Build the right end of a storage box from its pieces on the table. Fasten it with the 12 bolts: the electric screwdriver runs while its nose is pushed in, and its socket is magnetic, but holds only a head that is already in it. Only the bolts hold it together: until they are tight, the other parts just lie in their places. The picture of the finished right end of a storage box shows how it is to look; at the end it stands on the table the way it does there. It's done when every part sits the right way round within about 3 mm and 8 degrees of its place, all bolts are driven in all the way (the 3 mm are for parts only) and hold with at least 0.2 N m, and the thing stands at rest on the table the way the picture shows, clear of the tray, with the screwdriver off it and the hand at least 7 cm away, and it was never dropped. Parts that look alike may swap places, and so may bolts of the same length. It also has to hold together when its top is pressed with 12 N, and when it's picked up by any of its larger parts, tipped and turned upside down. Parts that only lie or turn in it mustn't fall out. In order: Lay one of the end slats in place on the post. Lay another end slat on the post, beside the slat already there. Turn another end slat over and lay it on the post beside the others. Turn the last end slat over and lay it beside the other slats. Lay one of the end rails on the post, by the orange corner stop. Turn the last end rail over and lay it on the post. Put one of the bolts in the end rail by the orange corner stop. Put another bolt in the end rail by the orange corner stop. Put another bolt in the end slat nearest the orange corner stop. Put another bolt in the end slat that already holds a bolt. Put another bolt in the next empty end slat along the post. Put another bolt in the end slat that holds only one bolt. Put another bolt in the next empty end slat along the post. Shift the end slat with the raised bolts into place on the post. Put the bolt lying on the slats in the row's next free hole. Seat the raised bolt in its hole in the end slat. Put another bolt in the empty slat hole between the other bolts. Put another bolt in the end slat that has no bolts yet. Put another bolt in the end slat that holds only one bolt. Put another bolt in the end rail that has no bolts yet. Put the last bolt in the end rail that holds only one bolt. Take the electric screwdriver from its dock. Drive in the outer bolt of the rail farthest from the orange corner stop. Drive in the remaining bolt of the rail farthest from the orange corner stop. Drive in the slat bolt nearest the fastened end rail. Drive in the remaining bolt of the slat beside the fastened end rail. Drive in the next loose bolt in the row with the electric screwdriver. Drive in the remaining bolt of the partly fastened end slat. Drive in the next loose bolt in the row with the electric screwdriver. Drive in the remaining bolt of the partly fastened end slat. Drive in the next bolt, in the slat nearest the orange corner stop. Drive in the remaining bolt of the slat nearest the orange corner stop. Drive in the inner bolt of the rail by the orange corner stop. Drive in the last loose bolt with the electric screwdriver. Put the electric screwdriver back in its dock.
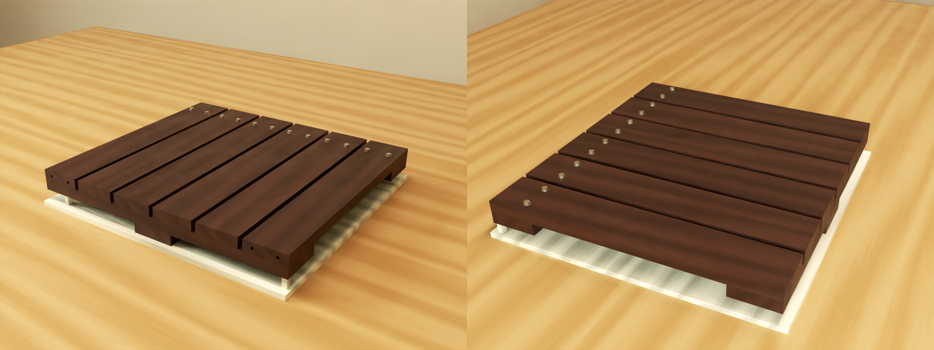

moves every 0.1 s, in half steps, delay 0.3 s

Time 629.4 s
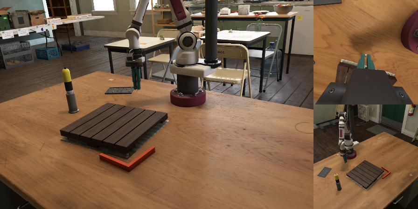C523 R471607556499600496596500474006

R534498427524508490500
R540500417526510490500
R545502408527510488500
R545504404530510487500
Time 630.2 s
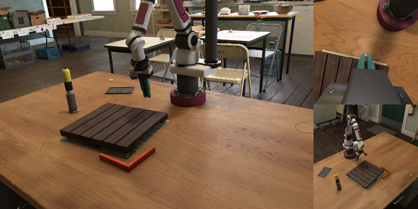C523 R486606525512593534593501463006

R540514417527510485500
R530522441518508487500
R517528470511506492500
R505526491
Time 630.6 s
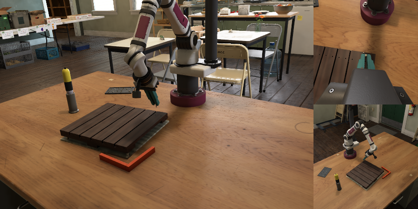C523 R495607506524582551590501456006

R500516500
hold
hold
hold
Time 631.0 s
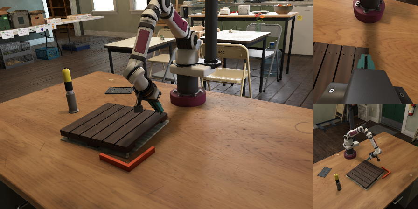C523 R497612503528579555589500454006

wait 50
R501502498
R501506498
R501508498
R500506500
R499504502
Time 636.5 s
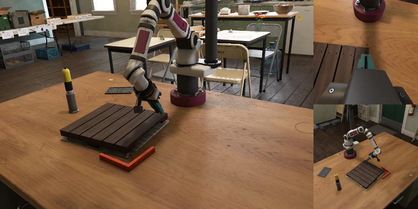C523 R497612502528579555589500454006

hold
hold
R501504503
R503504502
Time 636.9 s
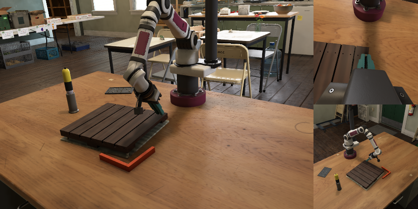C523 R497613502528579555589500454006

R504504500
hold
R501500498
hold
R500502500
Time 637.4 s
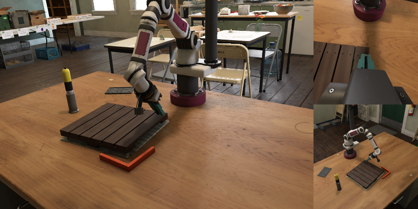C523 R497614503527579555589501454006

hold
hold
hold
hold
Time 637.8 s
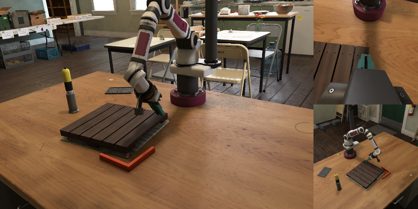C523 R497614503528579555589500454006

hold
hold
hold
R500502500
R499504502500500500514
R499504502500500500506
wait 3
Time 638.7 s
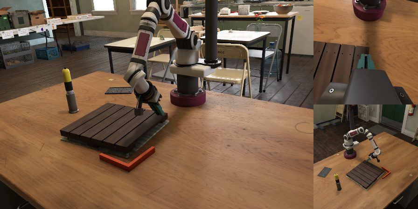C523 R497614503528579555589500454009

hold
hold
hold
hold
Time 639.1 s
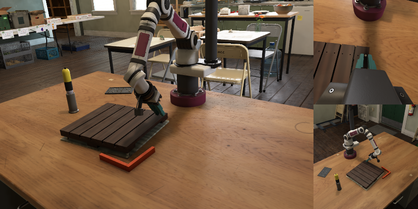C523 R497615503528579555589500454012

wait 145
R500490500
R499476502497498501500
R488468521488496505500
R475468545478494511500
R463478571473490512500
R455488585472488514500
R452494590470488513500
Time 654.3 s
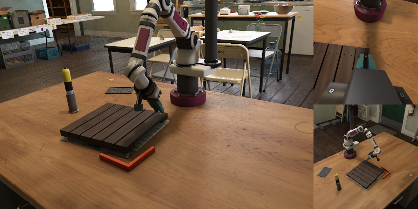C523 R496610506525583550590500456012

R451494592469490515500
R452494594469490515500
R451492596470488513500
R453494593471488511500
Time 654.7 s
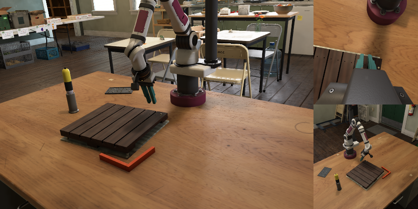C523 R487607522514594532593499462012

R453496588473488512500
R458500580478490511500
R464502569482492508500
R470504559484494507500
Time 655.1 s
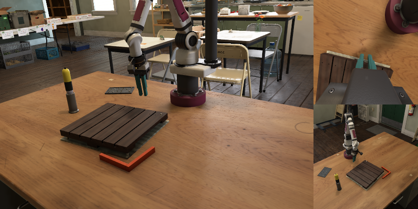C523 R477606541505599510595498469012

R472506553484494507500
R476508551485494506500
R476508551486494504500
R473508552485494506500
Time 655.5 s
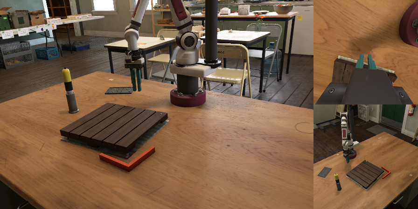C523 R470607554499600494597499474012

R470510554483494506500
R466512561481494505500
R464512569476492505500
R461516579474490506500
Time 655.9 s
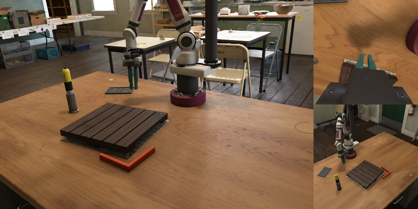C523 R465608564497598482598499478012

R457520588469490506500
R456524595468490505500
R456524595468490505500
R455526594468490505500
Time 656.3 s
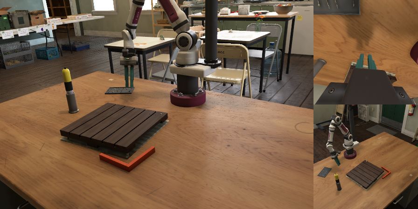C523 R457611579495593464599499484012

R455526592469490503500
R462528584470492504500
R468530569475492504500
R481532542482496504500
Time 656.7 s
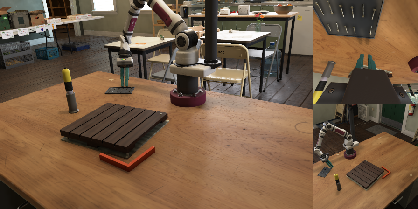C523 R448615598496581442600499492012

R493532517492498502500
R498522503
R499510502
hold
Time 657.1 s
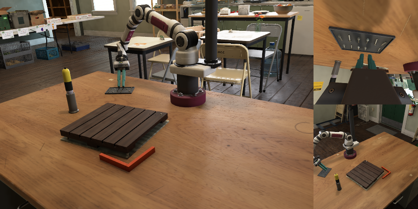C523 R443621609499570429600499497012

hold
hold
hold
hold
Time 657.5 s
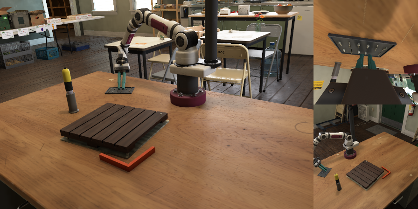C523 R443623610498571429600500497012

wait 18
R500502500
R500504500498502499500
R498506499
R498506499500504500500
R498506499
R500506500500504500500
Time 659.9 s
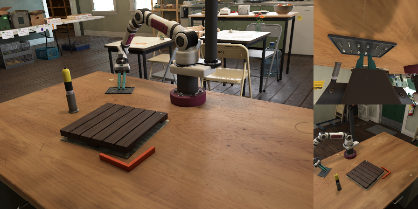C523 R442624610498570429600499496012

R500508500
R500508500500504500500
hold
R500504500
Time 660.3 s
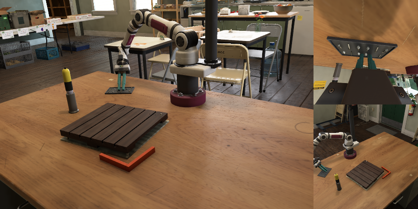C523 R442625610496570429600499494012

hold
R500504500500500500488
hold
hold
R501504498503500499500
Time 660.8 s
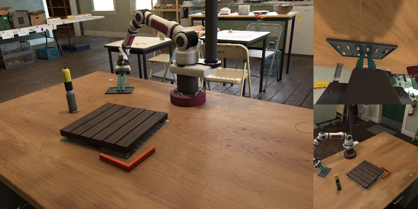C523 R442625610495570429600500492012

hold
hold
hold
hold
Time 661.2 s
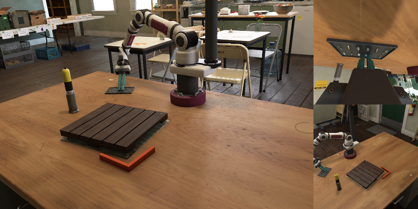C523 R442625610495570429600500492006

hold
hold
hold
hold
hold
hold
R500504500
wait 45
R500498500
R500486500503500499500
R501470489510500499500
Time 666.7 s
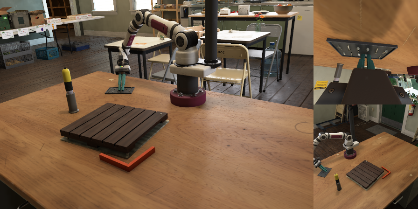C523 R442625610495570429600499492006

R505460466520500497500
R511460440529502498500
R517462416534502496500
R520466403536502497500
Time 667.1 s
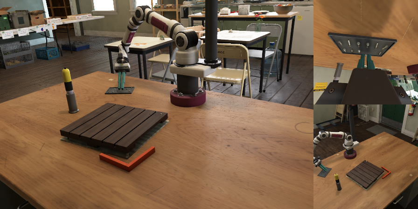C523 R442621607495575434600499492006

R519466401535502494500
R520468403533504493500
R522470403532506495500
R523476405530506496500
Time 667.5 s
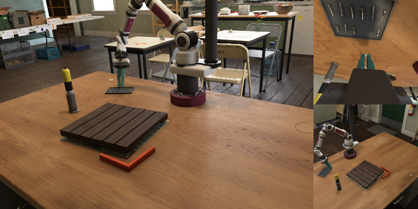C523 R446614589495590456599500489006

R524480412527506497500
R523482421524508495500
R522484428521510496500
R523486430518510496500
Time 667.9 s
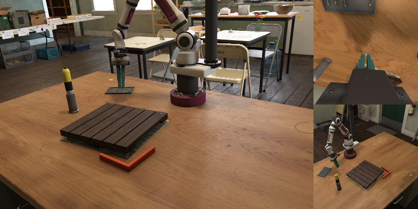C523 R451609570497598478599500485006

R526490432516512495500
R531492432515514494500
R533496429516514493500
R537498425517516494500
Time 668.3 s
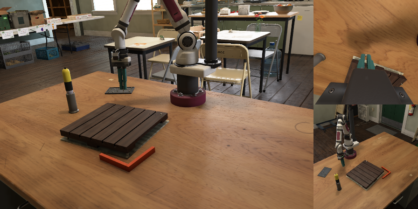C523 R456606556498600493597500477006

R546498418521518491500
R555498414524516490500
R563502412527514488500
R567506414530514487500
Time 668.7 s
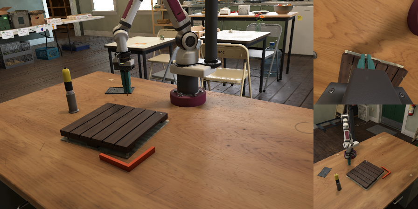C523 R463605541502600507594500467006

R569508417534512485500
R568508419534510485500
R564510421535508483500
R560512426535506483500
